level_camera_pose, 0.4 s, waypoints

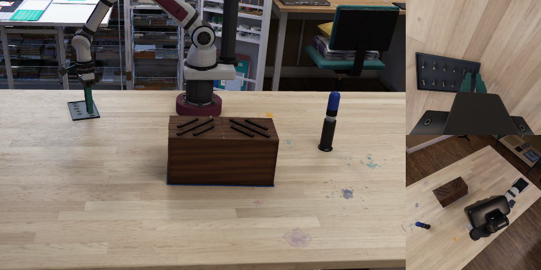R -366 778 1590, 6 99 -11, 45 -13 -89, 10. Camera 808, 2 48 88, 100 -4 0
R409695647506599489545487411010

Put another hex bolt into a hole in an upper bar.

R408698647506599489545487411010
